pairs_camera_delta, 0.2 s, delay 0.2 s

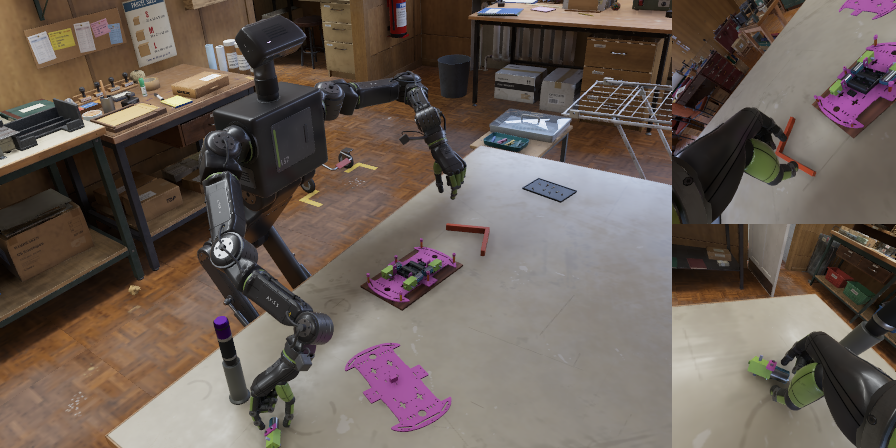R -131 417 1226, 10 97 21, -100 10 1, 22, tips 15 21 124, 15 72 125, 7 43 74, -10 40 66, -21 39 59. L 330 -95 1737, 10 85 52, -51 -41 76, 22, tips 15 -21 124, 15 -73 126, 6 -44 74, -10 -40 66, -21 -39 60. Base. Camera 1759, -9 -85 -52

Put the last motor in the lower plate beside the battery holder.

R: position x=-1 y=+0 z=+0 rotation rx=-0.2 ry=+0.2 rz=-0.3 grip=-6 thumb thumb_x=+1 thumb_y=+4 thumb_z=+0 index index_x=+0 index_y=-5 index_z=+0 middle middle_x=+0 middle_y=+0 middle_z=+0 ring ring_x=+0 ring_y=+0 ring_z=+0 little little_x=+0 little_y=+0 little_z=+0 | L: position x=+0 y=+0 z=+0 rotation rx=-0.1 ry=+0.0 rz=+0.0 thumb thumb_x=+0 thumb_y=+0 thumb_z=+0 index index_x=+0 index_y=+0 index_z=+0 middle middle_x=+0 middle_y=+0 middle_z=+0 ring ring_x=+0 ring_y=+0 ring_z=+0 little little_x=+0 little_y=+0 little_z=+0 | base forward=+0 left=+0 turn_left=+0.0
